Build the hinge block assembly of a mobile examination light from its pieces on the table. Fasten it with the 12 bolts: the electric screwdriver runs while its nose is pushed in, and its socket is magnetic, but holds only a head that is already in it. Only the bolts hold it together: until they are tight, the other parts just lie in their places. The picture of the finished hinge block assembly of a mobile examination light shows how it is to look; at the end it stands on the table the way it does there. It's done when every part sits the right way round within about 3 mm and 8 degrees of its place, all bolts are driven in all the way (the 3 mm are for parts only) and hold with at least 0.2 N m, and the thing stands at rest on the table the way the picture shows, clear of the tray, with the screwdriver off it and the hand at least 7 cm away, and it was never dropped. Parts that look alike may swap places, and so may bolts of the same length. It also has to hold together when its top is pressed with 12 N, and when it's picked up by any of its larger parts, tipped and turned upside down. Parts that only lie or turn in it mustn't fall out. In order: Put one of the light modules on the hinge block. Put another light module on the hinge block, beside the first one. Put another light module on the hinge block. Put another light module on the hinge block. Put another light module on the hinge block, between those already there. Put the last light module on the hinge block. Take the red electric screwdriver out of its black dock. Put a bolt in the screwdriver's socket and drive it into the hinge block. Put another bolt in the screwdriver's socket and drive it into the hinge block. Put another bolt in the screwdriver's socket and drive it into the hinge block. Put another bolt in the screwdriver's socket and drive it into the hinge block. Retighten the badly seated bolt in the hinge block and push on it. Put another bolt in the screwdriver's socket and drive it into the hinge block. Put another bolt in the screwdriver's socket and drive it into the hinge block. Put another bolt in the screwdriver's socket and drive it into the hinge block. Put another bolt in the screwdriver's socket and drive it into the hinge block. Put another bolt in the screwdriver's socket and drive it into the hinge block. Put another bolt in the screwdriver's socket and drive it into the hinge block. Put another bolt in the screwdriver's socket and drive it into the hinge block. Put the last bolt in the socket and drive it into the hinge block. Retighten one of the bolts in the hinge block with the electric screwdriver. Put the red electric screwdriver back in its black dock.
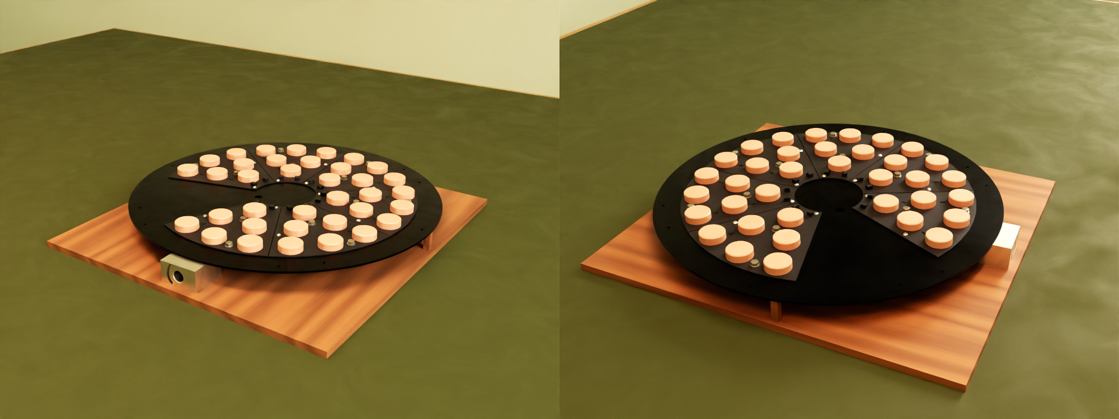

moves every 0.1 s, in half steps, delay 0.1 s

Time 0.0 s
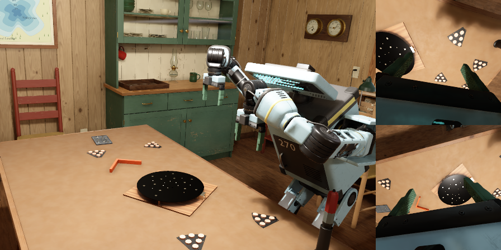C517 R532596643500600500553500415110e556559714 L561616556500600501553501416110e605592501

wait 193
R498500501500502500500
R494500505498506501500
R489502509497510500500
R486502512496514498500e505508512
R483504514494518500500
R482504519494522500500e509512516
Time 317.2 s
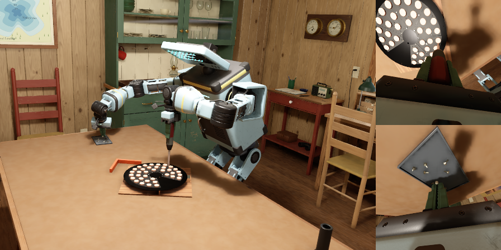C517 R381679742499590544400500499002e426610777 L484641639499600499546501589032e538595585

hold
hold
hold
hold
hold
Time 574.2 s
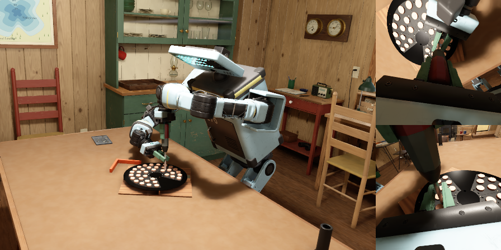C517 R482666627570524433433490426017e454647741 L478641633505598483555512583032e517585577

R499500498500532494500
R496500498500536494500
R496502498502536493500
R497500497500530494500
R499498498500524494500
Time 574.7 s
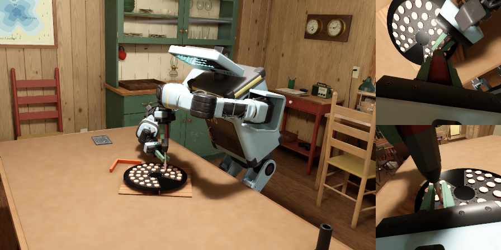C517 R481666626548521415413495450017e456647751 L478641633505598483555512583032e517585577

R498498501500514497500
hold
hold
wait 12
R499500498500500500483
hold
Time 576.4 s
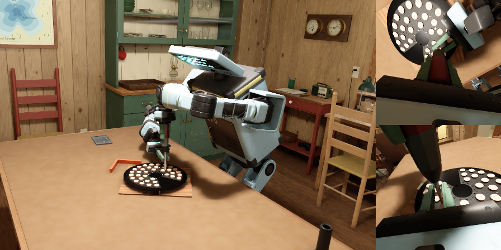C517 R481665626541521411409496458017e456646752 L478641633505598483555512583032e517585577

hold
hold
hold
hold
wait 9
R500502500500496503500
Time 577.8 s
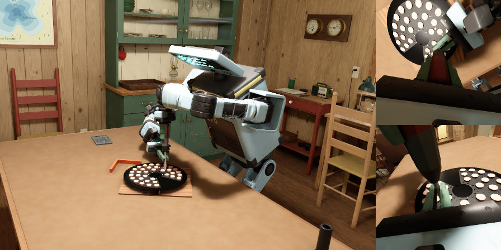C517 R481665626541521411409497458009e456646752 L478641633504598483555512583032e517585577

R500502500500492503500
R502504499500488503500
R502506499500484506500
R502506499500482506500
R502506499500482506500
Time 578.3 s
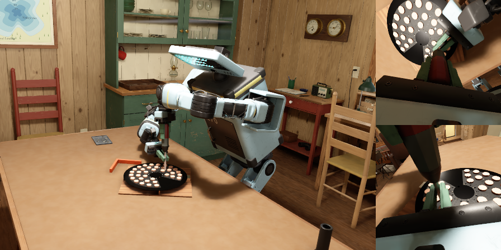C517 R481665627551521417415495447009e457648749 L478641633504598483555512583032e517585577

R502506499500486506500
R502506499498490504500
hold
hold
hold
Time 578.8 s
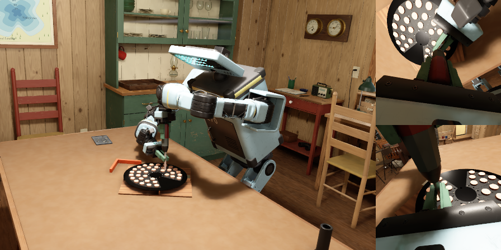C517 R482666627557521421420494440009e456648747 L478641633504598483555512583032e517585577

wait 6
R499506498500498503500
R500506500500494503500
R500506500501490504500
R500506500500484506500
R500506500500482506500
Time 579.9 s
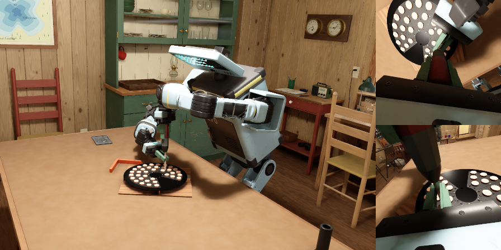C517 R482666627562522425424493435009e456648744 L478641633504598483555512583032e517585577

R502506499500482506500
R502506499498486504500
R500504500500490503500
R500504500500494503500
hold
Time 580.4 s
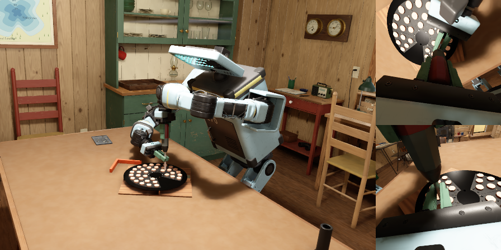C517 R482666627571523434434490426009e455648740 L478641633504598483555512583032e517585577

hold
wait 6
R499504498500498503500
R500506500500494503500
R500506500500490503500
R500506500501486504500
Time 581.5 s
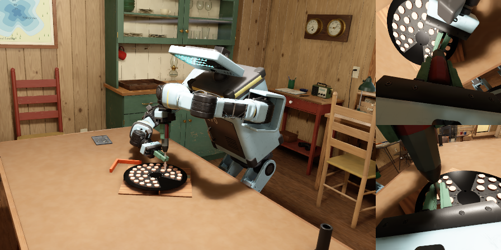C517 R482666627573523436437490423009e454648738 L478641633504598483555512583032e517585577

R500506500500482506500
R500506500500482506500
R500506500500484506500
R500504500498488504500
R500504500500494503500
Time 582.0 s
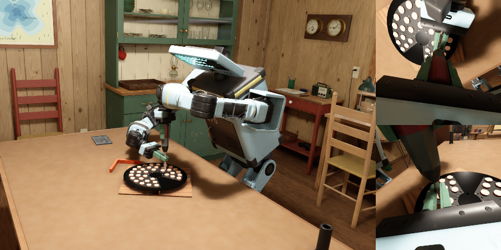C517 R482666628582525448450488414009e453647731 L478641633504598483555512583032e517585577

hold
hold
hold
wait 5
R499504498498498501500
R500504500498496501500
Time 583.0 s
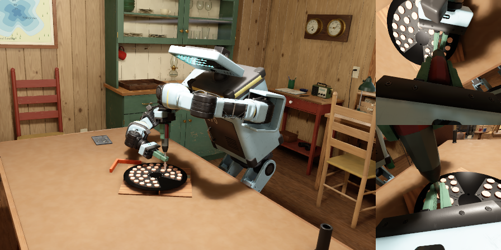C517 R482666628583526450452487413009e452647730 L478641633504598483555512583032e517585577

R500504500500494503500
R500504500500488503500
R500504500498482504500
R500504500498482504500e494486468
R500504500500482506500
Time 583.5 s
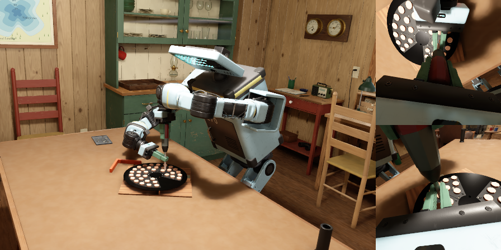C517 R482666628588527461463486408009e451645725 L478641633504598483555512583032e517585577

R500504500498486504500
R500504500500492503500
L500502500
hold
hold
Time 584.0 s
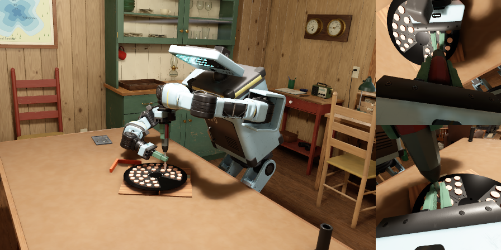C517 R483666628590528467470485406009e451644721 L478641633504598483555512583032e517585577

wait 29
R500504497501498502515
hold
R502502499500500500500
R500500500
R498500501
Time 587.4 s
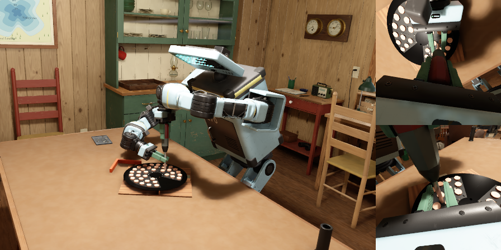C517 R483666628590528467471485406024e451644721 L478641633504598483555512583032e517585577

R494498502500504500500
R488494505500512500500
R479492510502520499500
R473490515502524496500
R470490521500528494500
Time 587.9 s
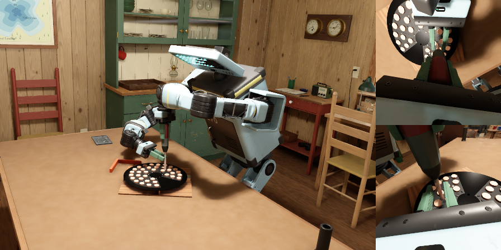C517 R478665630585528456458486410024e451644729 L478641633504598483555512583032e517585577

R472490522500530494500
R474490525502532496500
R480492528503530495500
R481492530502530493500
R482494531500532494500
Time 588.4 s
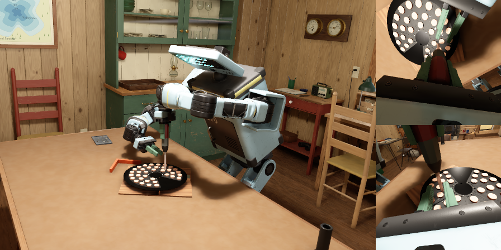C517 R472662637570525433433490426024e453643749 L478641633504598483555512583032e517585577

R488494535500532494500
R495494534500532494500
R498494531500530494500
R499496530500528494500
R500498521500522494500
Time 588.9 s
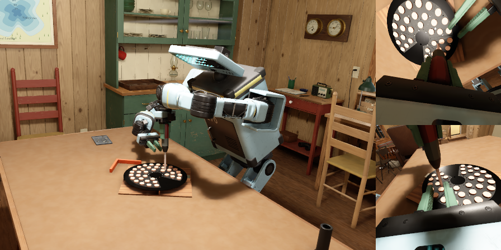C517 R470660646549522415414494449024e460639768 L478641633504598483555512583032e517585577

R502500514500514497500
hold
R498500501
hold
hold
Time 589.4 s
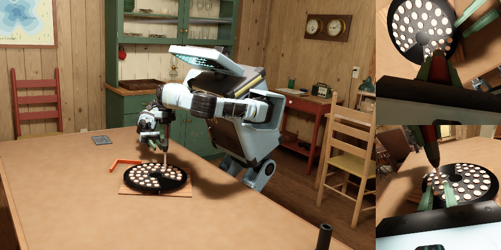C517 R470660648544522413411495454024e461637771 L478641633504598483555512583032e517585577

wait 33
R502500496500502500500
R505502490499502498503
R511504480499504498500
R516508470502506499495e489504481
R519510464502508499500
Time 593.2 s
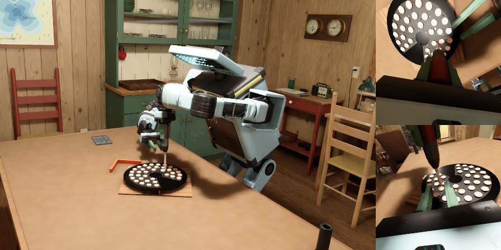C517 R472661645542521412410496457026e460639769 L478641633504598483555512583032e517585577

R521510460502508499500
R521510460499506498500
R519510464499506498500
R516508470
R512506474500502500497
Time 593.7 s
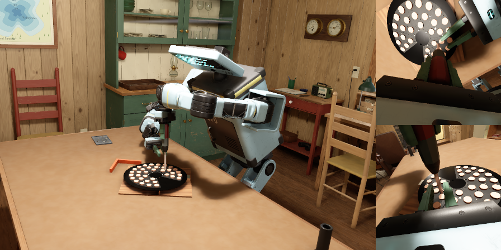C517 R477664635536520409407497462022e457642760 L478641633504598483555512583032e517585577

R509506476
R510506478
R510504478
R508504479
R507504483
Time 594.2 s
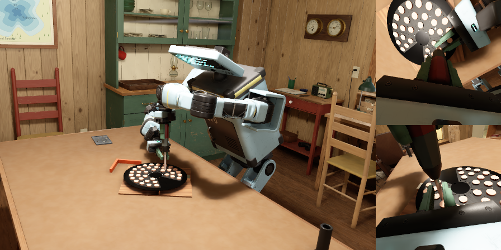C517 R480665628536520409407497463019e455643754 L478641633504598483555512583032e517585577

R504504489
R500502494
hold
hold
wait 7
R500500500500500500481
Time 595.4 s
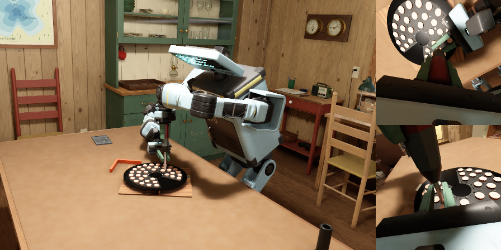C517 R481666626536520409407497463019e454643752 L478641633504598483555512583032e517585577

hold
R500502500501498502500
R502502499501486504500
R503504500500472506500
R503504500500468506500
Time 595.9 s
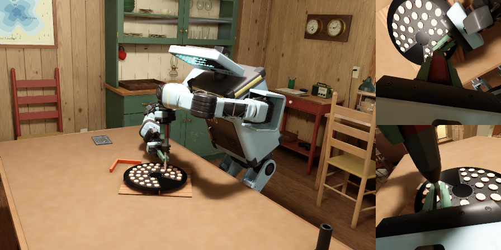C517 R481666626545521413412496453009e456646751 L478641633504598483555512583032e517585577

R503504500498466507500
R503504500498466507500
R503504500498466507500
R503504500499468508500
R503504500499468508500
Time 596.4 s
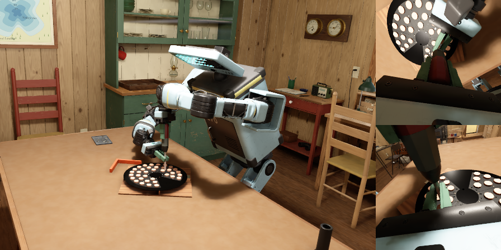C517 R482666627569523432432491428009e454647741 L478641633504598483555512583032e517585577

R501504502498466507500
R501504502498466507500
R501504502498468507500
R501504502498468507500
R501504502499466508500
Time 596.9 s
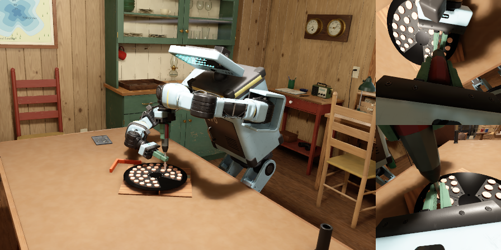C517 R482666628586526456459486410009e452645727 L478641633504598483555512583032e517585577

R501504502499466508500
R501504502498468507500
R500504500498470507500
R500504500500480506500
R499504498500494503515
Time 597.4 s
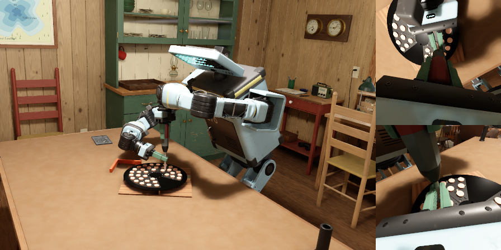C517 R483666629593531481486484402009e451642713 L478641633504598483555512583032e517585577

R499502498500500500507
hold
R502502499
R502502499501504502500
R500500500502514499500e494500527
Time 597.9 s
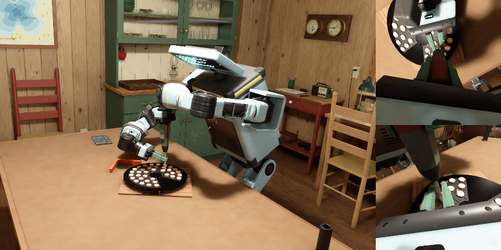C517 R483666628593531481485484402016e451642713 L478641633504598483555512583032e517585577

R499498498502526496500
R499498498500534494500
R497498497500534494500
R497498497502534493500
R499498496502534493500
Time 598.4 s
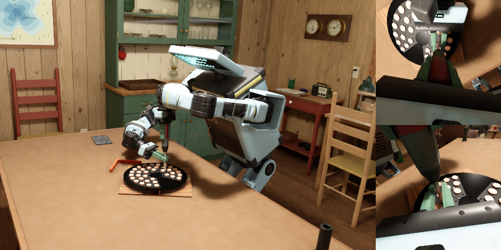C517 R482666628585527455457487411016e451645728 L478641633504598483555512583032e517585577

R497500497500534494500
R497500497500534494500
R497502497502534493500
R497500497502534493500
R497500497502534496500
